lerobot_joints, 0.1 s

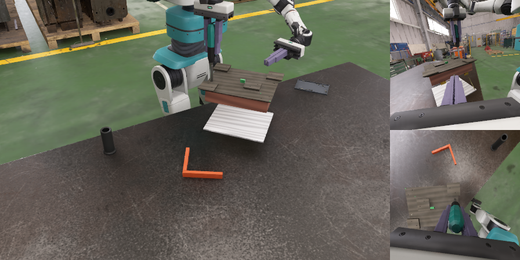R joints 127 56 -113 117 -69 88 132, 388 -244 310, 2 0 -100, -97 -26 -2, 27. L joints 35 47 -56 92 -38 53 -96, 430 41 185, 0 -99 -14, -100 0 -1, 2. Torso joints 396. Base. Camera 1202 -1065 802, -60 54 -59, 67 74 0
{"right_j1.pos": 126.7, "right_j2.pos": 55.7, "right_j3.pos": -112.5, "right_j4.pos": 117.5, "right_j5.pos": -69.3, "right_j6.pos": 88.2, "right_j7.pos": 132.4, "right_grip.pos": 21, "left_j1.pos": 34.5, "left_j2.pos": 47.2, "left_j3.pos": -56.2, "left_j4.pos": 91.8, "left_j5.pos": -38.0, "left_j6.pos": 52.6, "left_j7.pos": -96.3, "left_grip.pos": 1, "t1.pos": 396.4, "forward.pos": 0.0, "left.pos": 0.0, "turn_left.pos": 0.0}

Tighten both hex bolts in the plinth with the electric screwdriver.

{"right_j1.pos": 126.4, "right_j2.pos": 55.5, "right_j3.pos": -112.5, "right_j4.pos": 116.6, "right_j5.pos": -68.6, "right_j6.pos": 88.7, "right_j7.pos": 131.7, "right_grip.pos": 0, "left_j1.pos": 34.5, "left_j2.pos": 47.2, "left_j3.pos": -56.2, "left_j4.pos": 91.9, "left_j5.pos": -37.9, "left_j6.pos": 52.6, "left_j7.pos": -96.3, "left_grip.pos": 0, "t1.pos": 396.3, "forward.pos": 0.1, "left.pos": 0.0, "turn_left.pos": 0.0}
